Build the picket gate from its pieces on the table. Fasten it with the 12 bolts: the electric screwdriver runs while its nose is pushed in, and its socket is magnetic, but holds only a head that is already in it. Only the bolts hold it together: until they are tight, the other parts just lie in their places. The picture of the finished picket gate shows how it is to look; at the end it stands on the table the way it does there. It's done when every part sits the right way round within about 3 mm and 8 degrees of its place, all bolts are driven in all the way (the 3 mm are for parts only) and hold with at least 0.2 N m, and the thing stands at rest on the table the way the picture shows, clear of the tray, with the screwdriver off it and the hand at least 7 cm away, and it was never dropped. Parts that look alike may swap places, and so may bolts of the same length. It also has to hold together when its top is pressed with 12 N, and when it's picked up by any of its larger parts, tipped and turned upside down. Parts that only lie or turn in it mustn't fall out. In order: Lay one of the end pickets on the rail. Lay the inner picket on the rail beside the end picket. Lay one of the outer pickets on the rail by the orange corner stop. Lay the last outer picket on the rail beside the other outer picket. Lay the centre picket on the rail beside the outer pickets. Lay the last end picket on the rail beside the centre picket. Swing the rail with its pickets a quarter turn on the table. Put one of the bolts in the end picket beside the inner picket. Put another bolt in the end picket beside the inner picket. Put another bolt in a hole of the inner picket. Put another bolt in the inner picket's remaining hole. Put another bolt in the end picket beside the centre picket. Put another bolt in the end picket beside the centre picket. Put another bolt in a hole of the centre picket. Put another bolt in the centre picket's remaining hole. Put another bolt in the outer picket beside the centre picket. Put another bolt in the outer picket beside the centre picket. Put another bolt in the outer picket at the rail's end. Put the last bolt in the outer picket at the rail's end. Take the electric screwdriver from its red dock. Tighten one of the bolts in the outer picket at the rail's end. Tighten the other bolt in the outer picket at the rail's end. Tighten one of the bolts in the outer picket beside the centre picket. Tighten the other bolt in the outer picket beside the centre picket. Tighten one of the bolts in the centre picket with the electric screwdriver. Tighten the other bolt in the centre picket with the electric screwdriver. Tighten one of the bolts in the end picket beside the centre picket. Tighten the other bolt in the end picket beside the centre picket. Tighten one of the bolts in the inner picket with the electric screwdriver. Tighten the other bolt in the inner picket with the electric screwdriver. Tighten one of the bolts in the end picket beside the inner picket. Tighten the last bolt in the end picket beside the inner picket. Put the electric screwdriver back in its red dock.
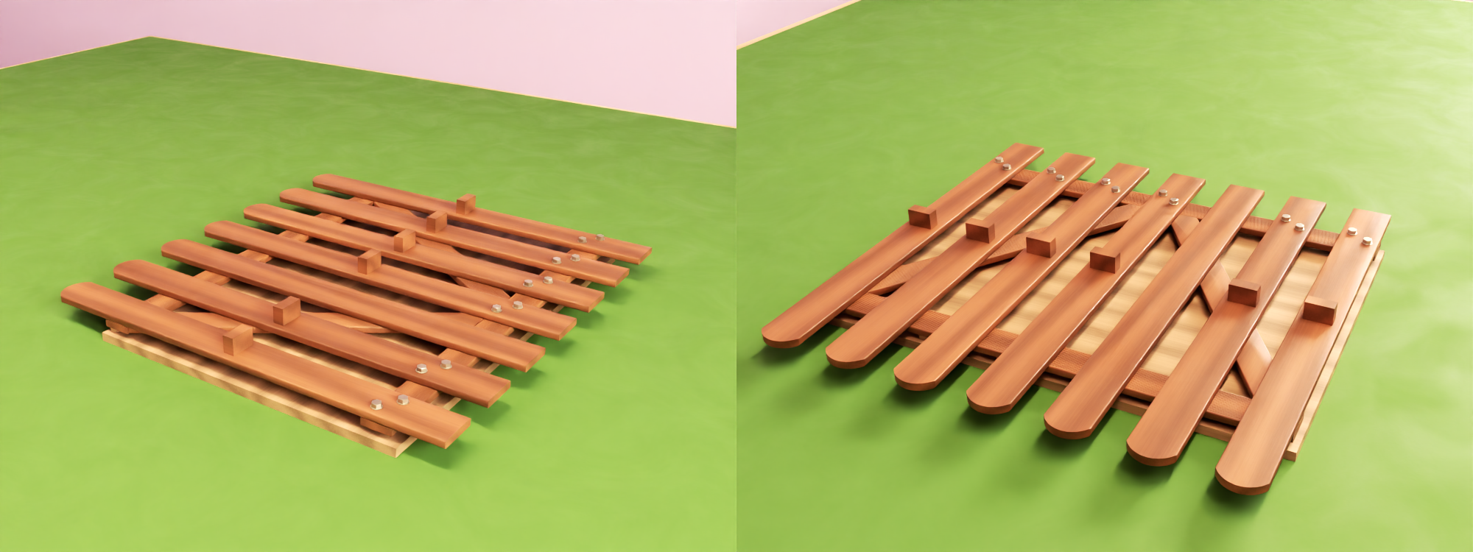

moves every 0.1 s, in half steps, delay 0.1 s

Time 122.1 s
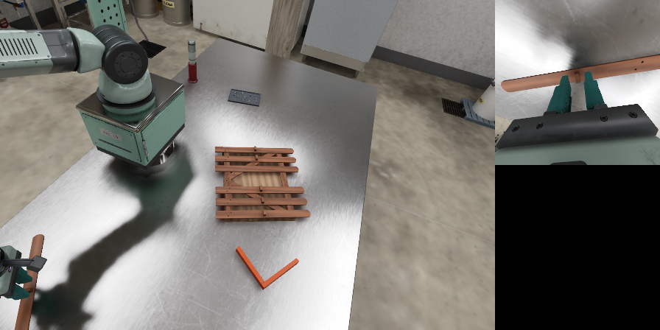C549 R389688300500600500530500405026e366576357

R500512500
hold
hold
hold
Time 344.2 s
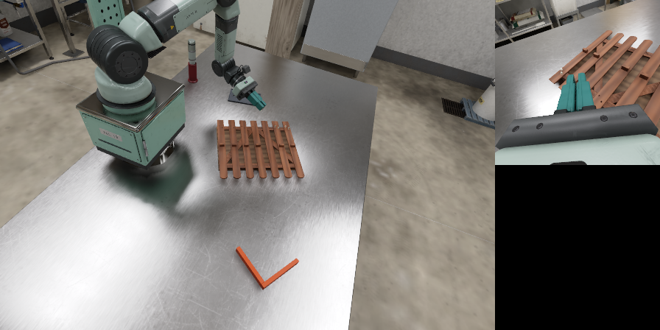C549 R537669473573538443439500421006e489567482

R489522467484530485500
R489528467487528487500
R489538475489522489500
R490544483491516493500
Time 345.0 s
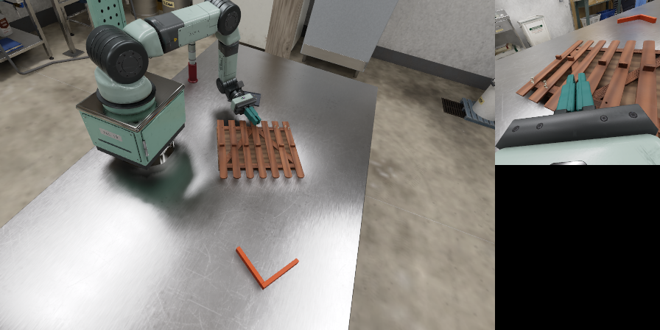C549 R533681465559520422420500439006e490591488

R500500500
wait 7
R500502500
R502504498
R502506498
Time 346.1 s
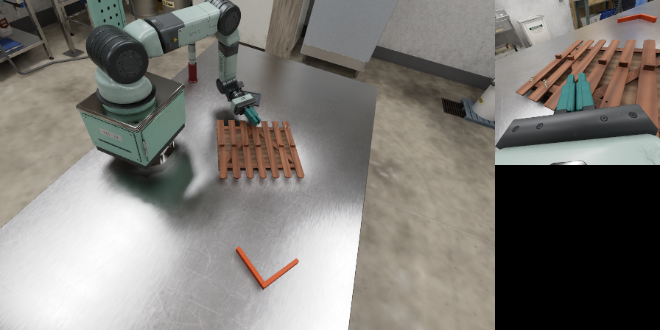C549 R533682465559520422420500440006e490592488

R500506498
R500506500
R500506500
R500506500
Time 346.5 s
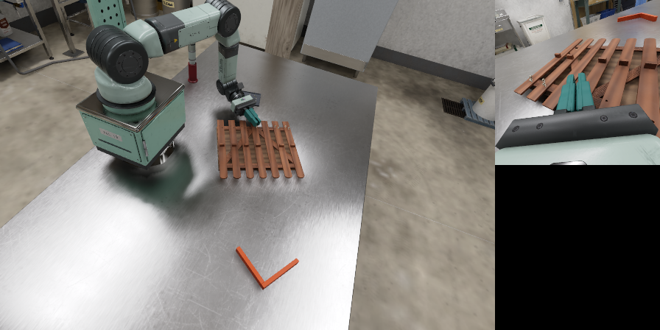C549 R534683464559520422420500440006e490593488

R500504500
R500504500
hold
R500504500
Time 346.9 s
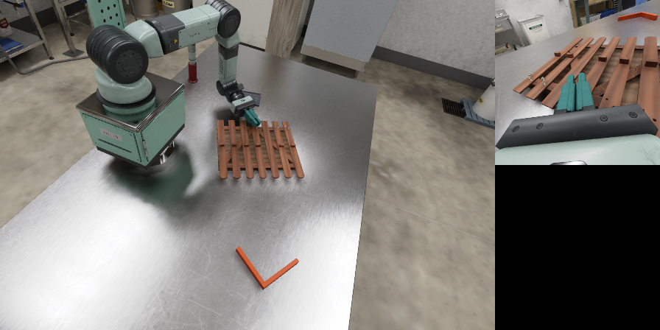C549 R534684464559520422420500440006e490594488

hold
hold
R500502500
hold
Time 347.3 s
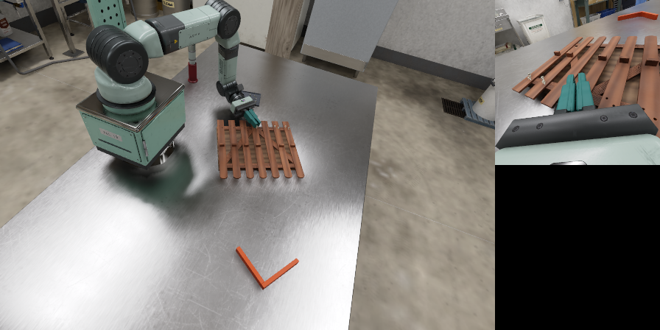C549 R534684464559520422420500440006e490594488

R500504500
hold
R500504500
hold
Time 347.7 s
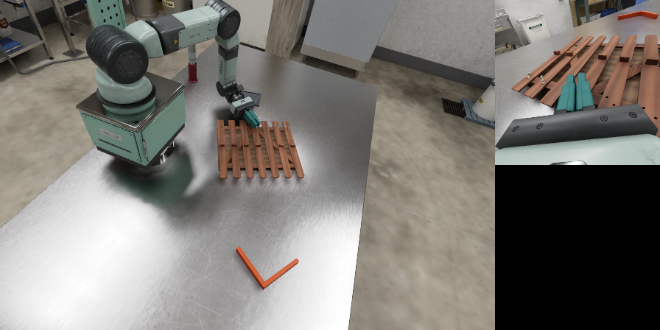C549 R534685464559520422420500440006e490595488

R500504500
hold
R500504500
hold
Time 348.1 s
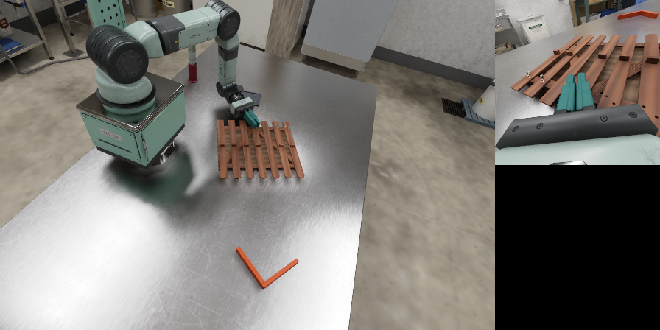C549 R533685464559520422420500440006e490596488

hold
hold
hold
hold
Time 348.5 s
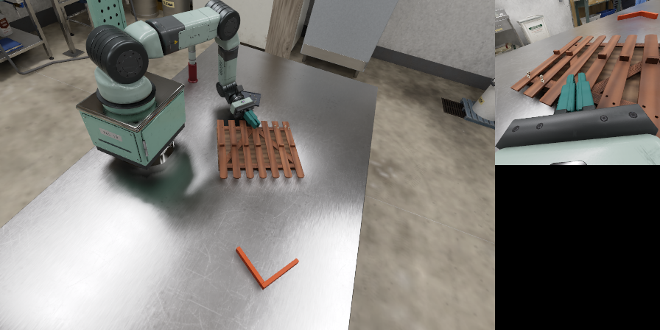C549 R533685464559520422420500440006e490596488

hold
hold
hold
hold
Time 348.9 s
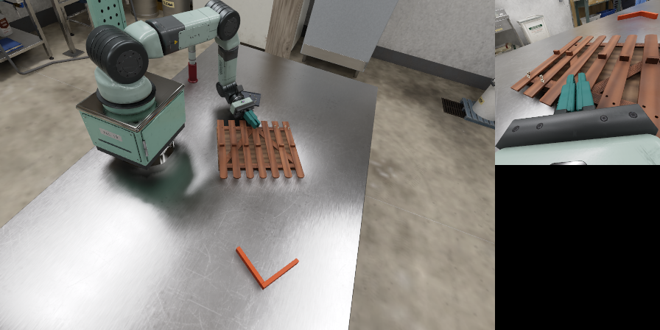C549 R533685464559520422420500440006e490596488

hold
hold
R500502500500500500514
R500500500500500500506
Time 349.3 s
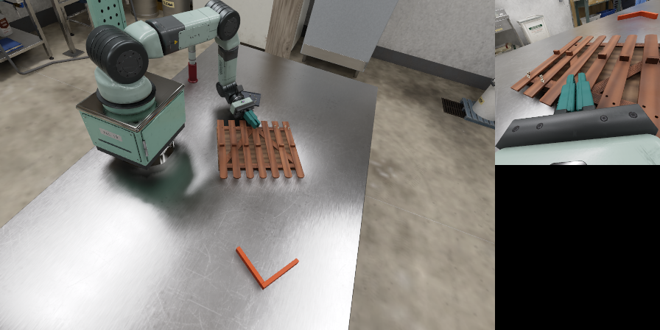C549 R533685464559520422420500440006e490596488

hold
hold
hold
hold
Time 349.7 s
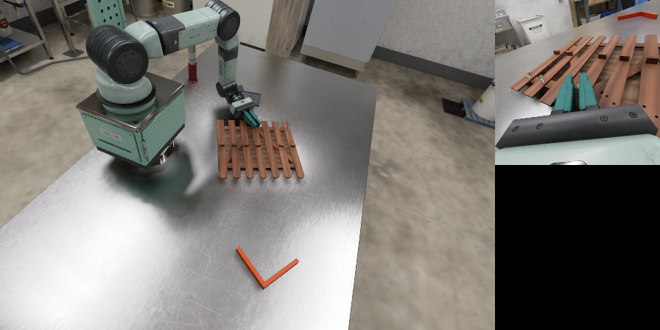C549 R533685464559520422420500440012e490596488

hold
hold
hold
hold
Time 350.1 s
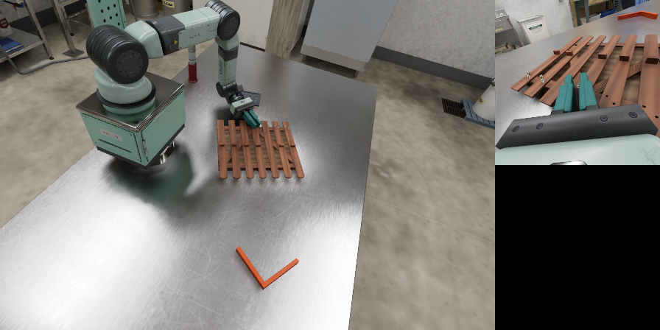C549 R533685464559520422420500440012e490596488

hold
hold
hold
hold
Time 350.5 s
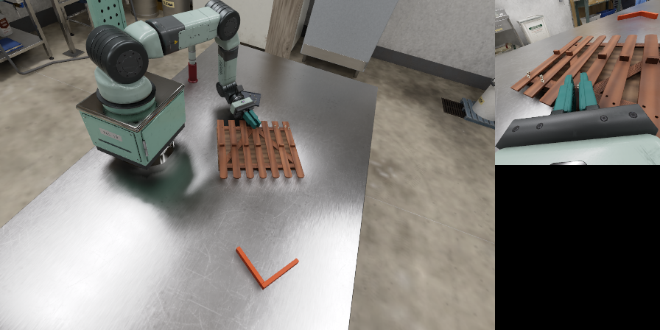C549 R533685464559520422420500440012e490596488

hold
hold
hold
hold
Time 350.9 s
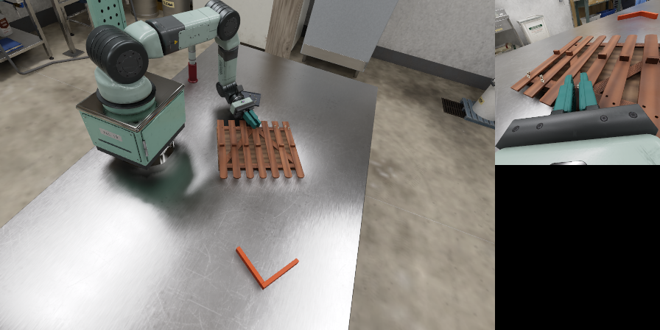C549 R533685464559520422420500440012e490596488

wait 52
R500498500
R500488500
R500478500502502500500
R500474504504506502500
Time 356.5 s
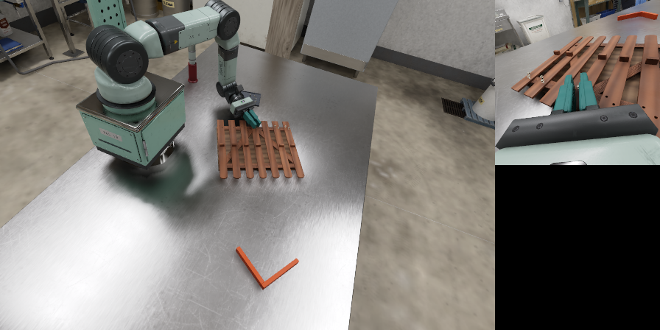C549 R533684464559520422420500440012e490595488

R499472510504510504500
R494478519509518507500
R491482527513526509503
R489488531517532508500
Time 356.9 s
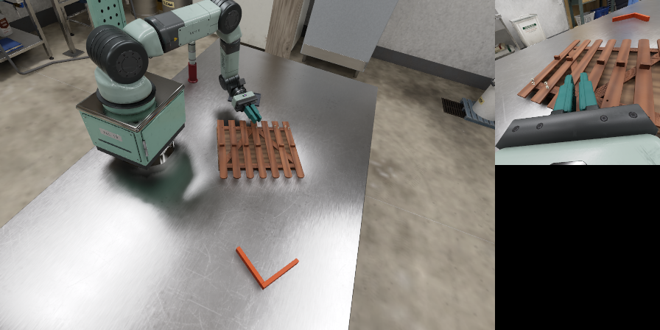C549 R533679466553524419416500446012e491589487

R489490531517532508496
R491492531517532506500
R491494531519534506500
R491496527519532506500
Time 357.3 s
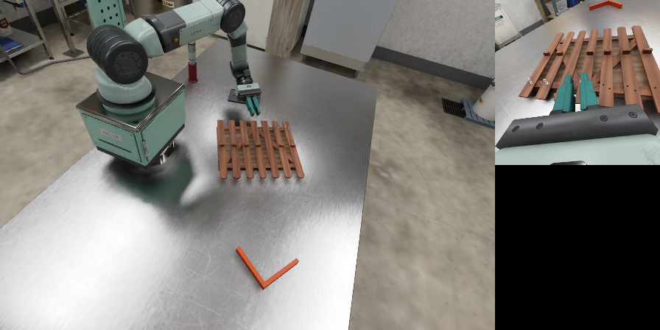C549 R531677473531537413406500466010e494587484

R491496529519532504500
R491496531518532502500
R491496531518532502500
R491494533518532500500
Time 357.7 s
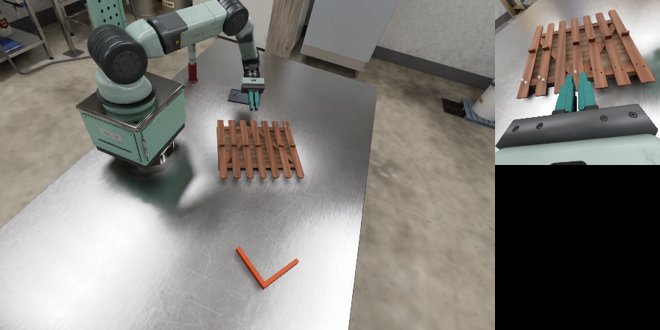C549 R529676479509550414401500489010e496587481

R491498533518532500500
R489498531520532498500
R489498531520534498500
R489496531518532496500
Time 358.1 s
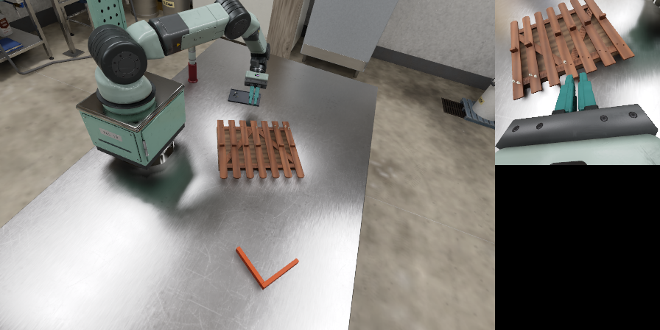C549 R527675486490561422401500513010e499588478

R489498531518532494500
R489498531520534494500
R489500529518532494500
R489500529517532492500
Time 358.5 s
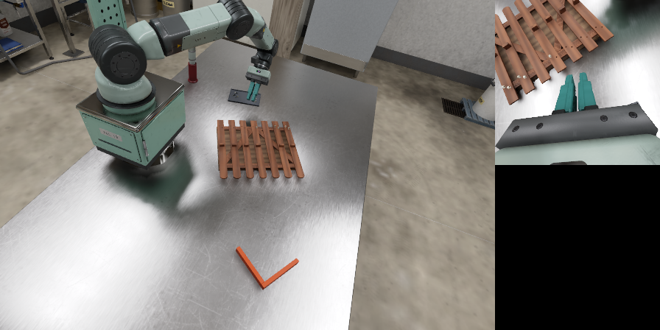C549 R524675493475572435407500536010e501587475

R489500531517532490500
R491500531517532490500
R491500531515532488500e512478475
R491500531515534488500
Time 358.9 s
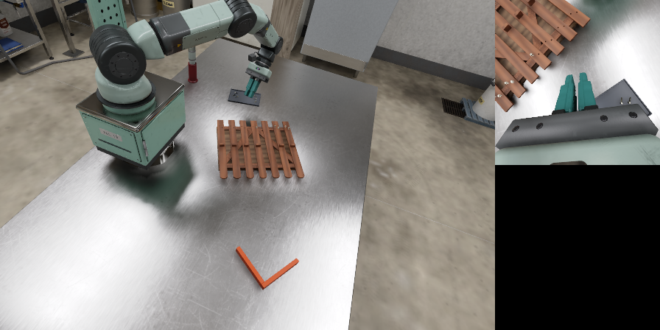C549 R522675499467580451418500557010e502583472

R489502531515534488500
R491502531515534486500
R491504531513532485500
R491504531513532485500
